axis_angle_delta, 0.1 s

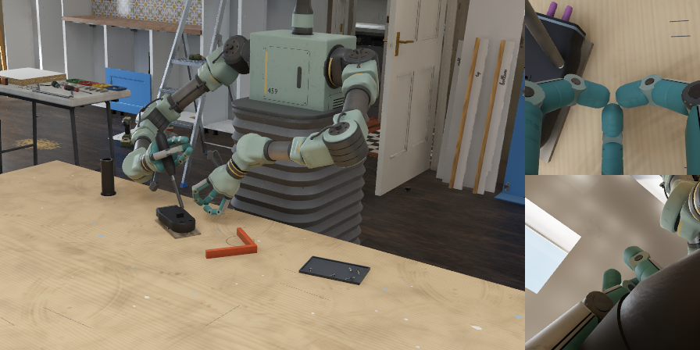R 441 -99 213, 14 88 45, -99 16 0, 25, tips 0 27 135, 13 12 155, -15 8 155. L 396 -61 42, 14 -62 -77, -93 -35 12, 8, tips 0 12 132, 10 -6 132, -11 -6 133. Base. Camera 1760 1157 689, -77 -57 -29, -60 80 3

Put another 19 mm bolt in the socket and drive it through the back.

right position: -0.1 -0.6 0.7; rotation: 1.00 -0.06 -0.03 2.3; gripper: 3.0; thumb: 0.1 0.8 -0.8; index: 0.1 -0.3 0.0; middle: -0.1 -0.2 0.0
left position: 0.0 0.0 0.0; thumb: 0.0 0.0 0.0; index: 0.0 0.0 0.0; middle: 0.0 0.0 0.0
base: 0.0 0.0 0.0
